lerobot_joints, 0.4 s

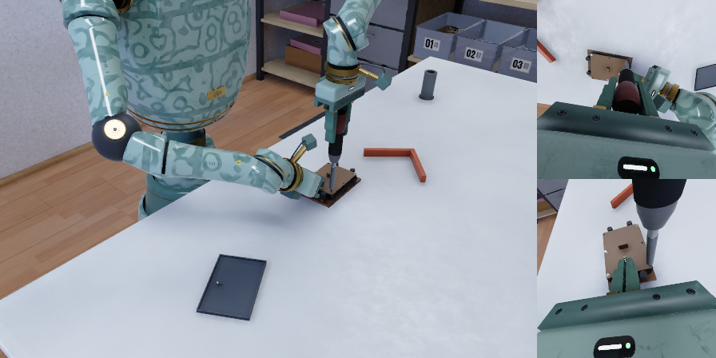R joints 46 25 -64 77 -94 54 -87, 469 9 801, 0 84 -54, 100 0 0, 2. L joints 97 10 -101 78 -116 95 40, 506 11 941, -1 0 -100, 0 -100 0, 34. Torso joints 331. Base. Camera 1022 -780 1446, -55 62 -55, 75 67 0
{"right_j1.pos": 45.9, "right_j2.pos": 25.0, "right_j3.pos": -64.5, "right_j4.pos": 76.7, "right_j5.pos": -93.5, "right_j6.pos": 54.3, "right_j7.pos": -87.1, "right_grip.pos": 2, "left_j1.pos": 97.0, "left_j2.pos": 9.5, "left_j3.pos": -101.0, "left_j4.pos": 78.4, "left_j5.pos": -116.0, "left_j6.pos": 94.6, "left_j7.pos": 40.5, "left_grip.pos": 31, "t1.pos": 330.7, "forward.pos": 0.0, "left.pos": 0.0, "turn_left.pos": 0.0}

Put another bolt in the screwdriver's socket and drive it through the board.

{"right_j1.pos": 46.0, "right_j2.pos": 25.0, "right_j3.pos": -64.6, "right_j4.pos": 76.6, "right_j5.pos": -93.7, "right_j6.pos": 54.3, "right_j7.pos": -87.0, "right_grip.pos": 0, "left_j1.pos": 96.6, "left_j2.pos": 9.4, "left_j3.pos": -101.2, "left_j4.pos": 78.1, "left_j5.pos": -116.2, "left_j6.pos": 94.1, "left_j7.pos": 40.6, "left_grip.pos": 22, "t1.pos": 330.7, "forward.pos": 0.0, "left.pos": -0.2, "turn_left.pos": 0.0}
